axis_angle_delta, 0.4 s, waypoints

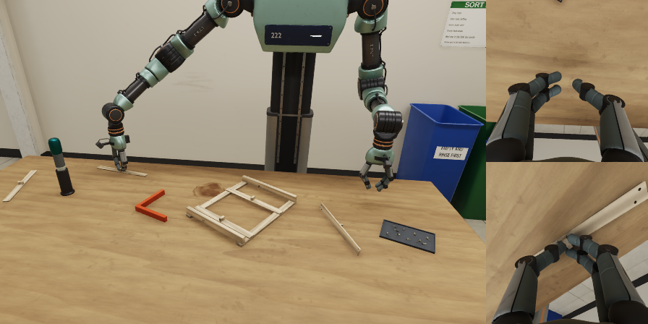R 206 -689 22, 0 0 -100, -69 -73 0, 0, tips 0 -9 145, 12 9 146, -12 5 146. L 304 298 69, -1 1 -100, 0 -100 -1, 16, tips 0 17 146, 12 -16 146, -12 -16 146. Base. Camera 1302 -45 605, -90 -11 -43, -13 99 1

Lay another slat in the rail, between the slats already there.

right position: 0.1 0.0 3.8; thumb: 0.0 0.5 -0.2; index: 0.0 -0.6 -0.2; middle: 0.0 -0.1 0.0
left position: 0.0 0.0 0.0; rotation: -1.00 0.08 0.03 0.1; gripper: 1.7; thumb: 0.0 0.1 0.0; index: 0.0 0.0 0.0; middle: 0.0 0.0 0.0
base: 0.0 0.0 0.0
